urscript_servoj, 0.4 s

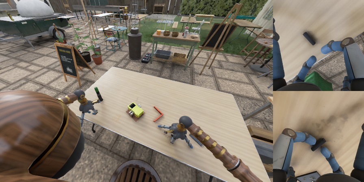R joints 63 48 -111 116 43 -93 73, 496 -165 766, 0 -1 -100, 97 -24 0, 26, tips 0 -23 163, 146 0 157, 0 22 163, -145 0 159. L joints 107 74 -115 108 66 -72 103, 385 643 807, 0 0 -100, 8 -100 0, 25, tips 0 23 163, 144 0 160, 0 -22 163, -146 0 158. Torso joints 393. Base. Head 23 46. Camera 109 33 1639, 64 27 -72, 38 -92 0
servoj([1.0994, 0.8314, -1.9416, 2.0192, 0.7583, -1.6236, 1.2819]) # right
rq_move(221) # right
set_thumb([0.000, -0.023, 0.163]) # right
set_index([0.146, 0.000, 0.157]) # right
set_middle([0.000, 0.022, 0.163]) # right
set_ring([-0.145, 0.000, 0.159]) # right
servoj([1.8638, 1.2980, -2.0071, 1.8806, 1.1591, -1.2586, 1.7934]) # left
rq_move(222) # left
set_thumb([0.000, 0.023, 0.163]) # left
set_index([0.144, 0.000, 0.160]) # left
set_middle([0.000, -0.022, 0.163]) # left
set_ring([-0.146, 0.000, 0.158]) # left
set_torso([0.393])
set_base([0.000, 0.000, 0.0000])
set_head([0.3944, 0.7986])

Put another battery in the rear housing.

servoj([1.1008, 0.8318, -1.9421, 2.0186, 0.7582, -1.6219, 1.2803]) # right
rq_move(233) # right
set_thumb([0.000, -0.018, 0.163]) # right
set_index([0.147, 0.000, 0.157]) # right
set_middle([0.000, 0.017, 0.163]) # right
set_ring([-0.147, 0.000, 0.158]) # right
set_index([0.147, 0.000, 0.157]) # left
set_base([0.000, 0.000, 0.0001])
set_head([0.3919, 0.7986])
